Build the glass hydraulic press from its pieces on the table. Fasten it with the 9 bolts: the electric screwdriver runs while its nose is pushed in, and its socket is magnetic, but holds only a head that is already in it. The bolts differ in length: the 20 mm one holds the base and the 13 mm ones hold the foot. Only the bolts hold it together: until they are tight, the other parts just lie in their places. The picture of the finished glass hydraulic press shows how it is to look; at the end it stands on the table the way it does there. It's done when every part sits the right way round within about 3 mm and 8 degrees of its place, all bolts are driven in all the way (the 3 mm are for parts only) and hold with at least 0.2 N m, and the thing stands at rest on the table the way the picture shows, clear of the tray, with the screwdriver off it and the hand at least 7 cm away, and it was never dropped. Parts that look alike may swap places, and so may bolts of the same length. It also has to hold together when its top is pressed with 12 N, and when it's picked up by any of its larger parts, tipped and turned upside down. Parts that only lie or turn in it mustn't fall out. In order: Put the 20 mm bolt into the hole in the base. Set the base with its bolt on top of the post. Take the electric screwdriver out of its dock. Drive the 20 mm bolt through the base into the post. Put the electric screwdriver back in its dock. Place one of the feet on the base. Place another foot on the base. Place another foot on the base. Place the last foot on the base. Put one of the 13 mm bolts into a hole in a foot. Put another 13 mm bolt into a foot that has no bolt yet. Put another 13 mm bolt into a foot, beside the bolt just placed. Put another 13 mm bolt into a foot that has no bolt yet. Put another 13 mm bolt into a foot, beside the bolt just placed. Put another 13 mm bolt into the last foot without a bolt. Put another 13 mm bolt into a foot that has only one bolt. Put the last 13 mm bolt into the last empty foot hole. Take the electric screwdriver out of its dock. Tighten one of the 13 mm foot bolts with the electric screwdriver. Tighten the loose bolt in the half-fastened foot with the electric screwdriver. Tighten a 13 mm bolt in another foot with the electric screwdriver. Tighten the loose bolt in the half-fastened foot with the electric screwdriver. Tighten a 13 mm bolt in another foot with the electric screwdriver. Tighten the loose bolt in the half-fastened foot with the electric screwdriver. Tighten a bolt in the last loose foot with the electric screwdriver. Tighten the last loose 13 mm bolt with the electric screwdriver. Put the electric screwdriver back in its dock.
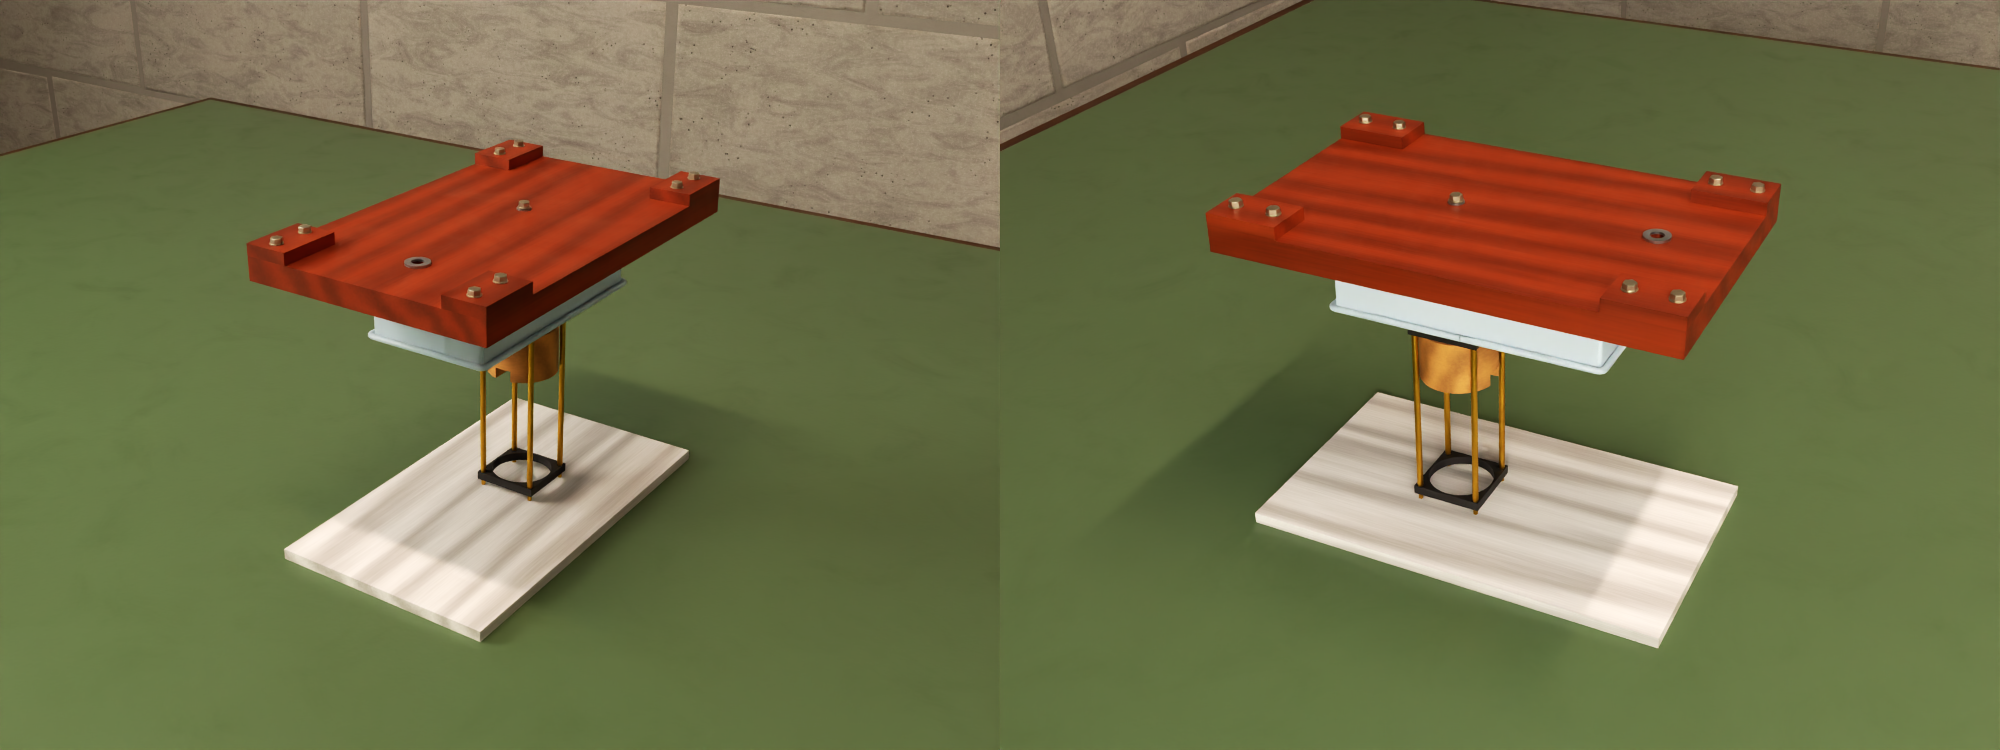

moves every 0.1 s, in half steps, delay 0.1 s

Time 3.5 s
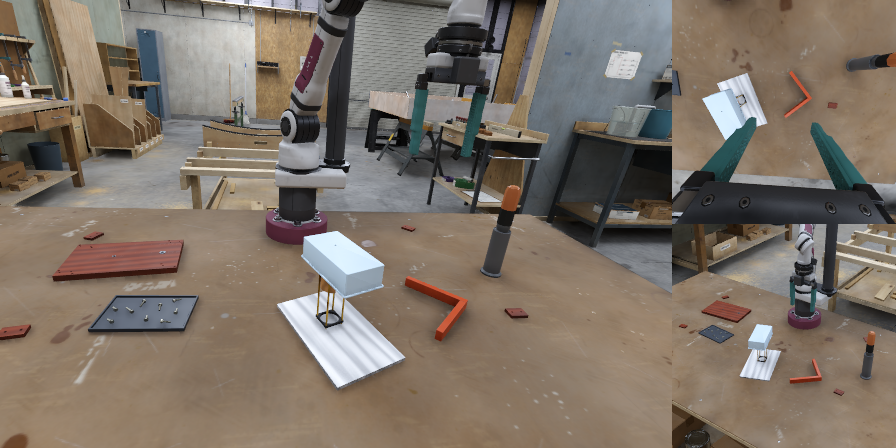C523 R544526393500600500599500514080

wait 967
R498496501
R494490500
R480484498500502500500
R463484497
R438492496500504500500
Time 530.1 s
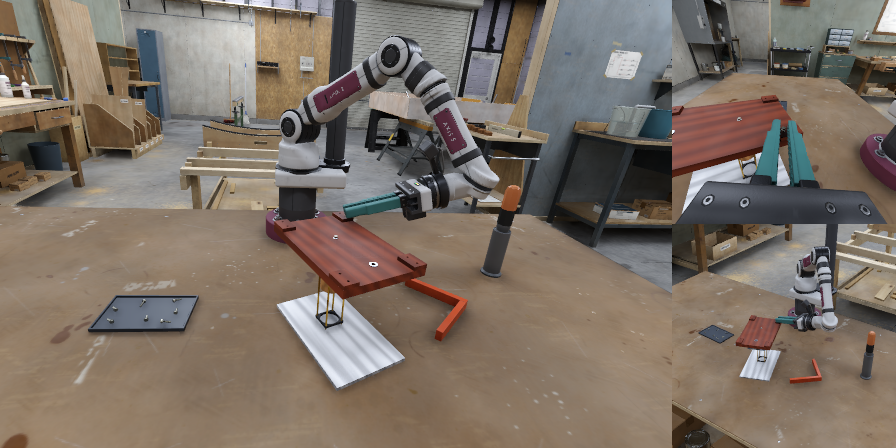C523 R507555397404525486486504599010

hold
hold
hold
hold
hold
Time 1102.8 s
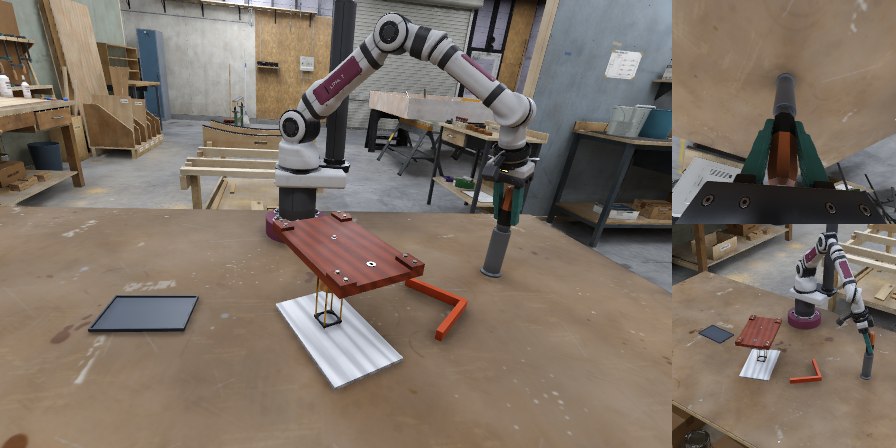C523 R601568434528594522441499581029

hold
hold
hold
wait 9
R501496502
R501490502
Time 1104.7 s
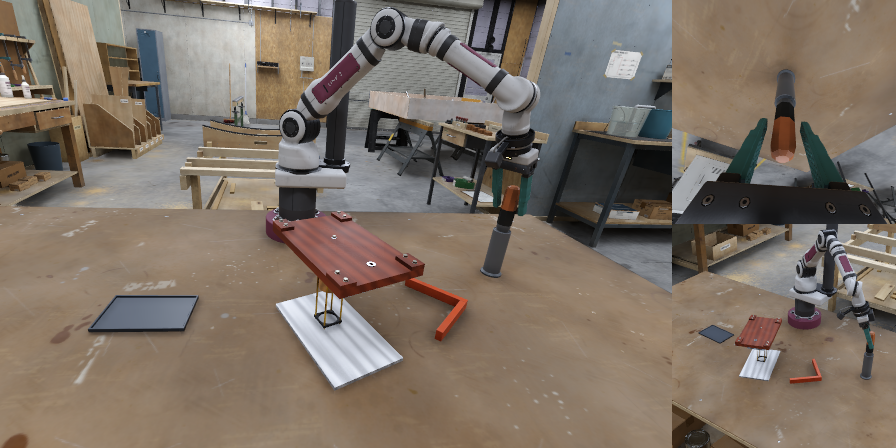C523 R601560434528594521442499581048

R498434501
R500444500
R500462500
R500480500
hold
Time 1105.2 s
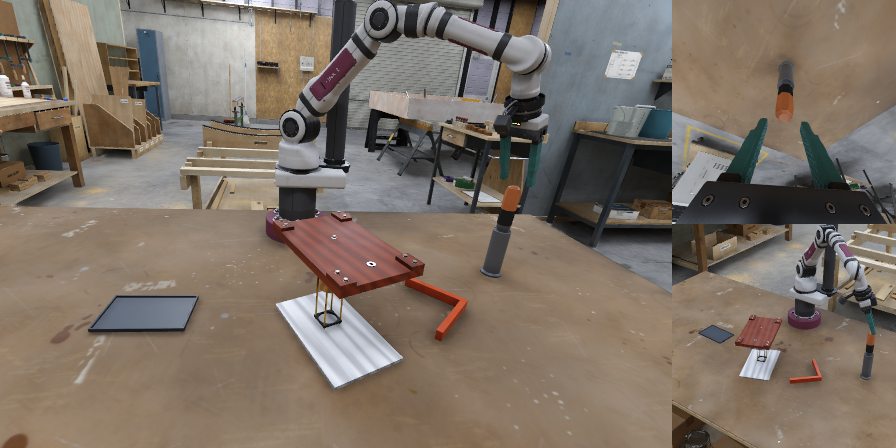C523 R601545434528594521442499581048

hold
hold
hold
hold
hold
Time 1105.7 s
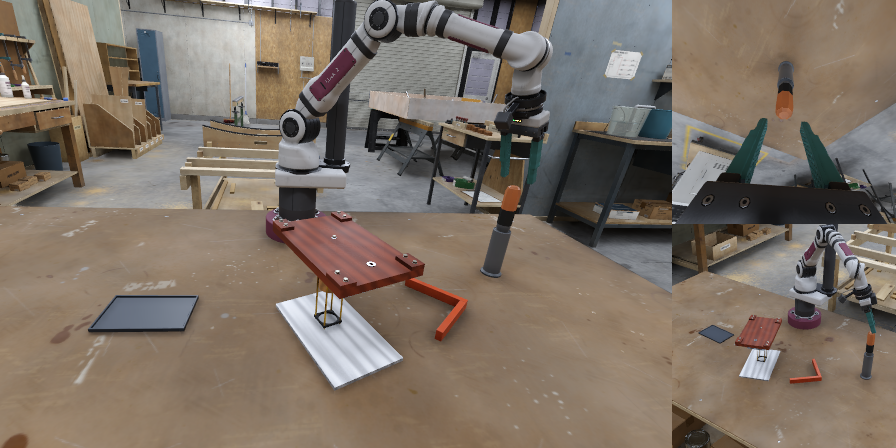C523 R601544434528594521441499581048

hold
hold
hold
hold
hold
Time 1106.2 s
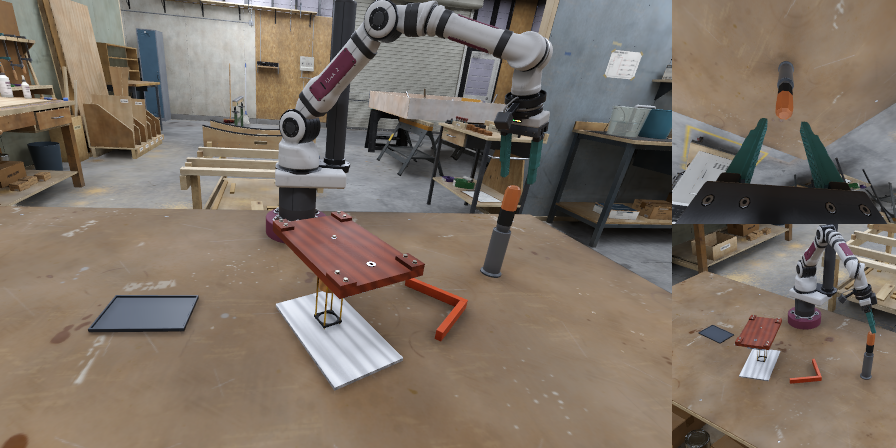C523 R601544434528594521441499581048

done
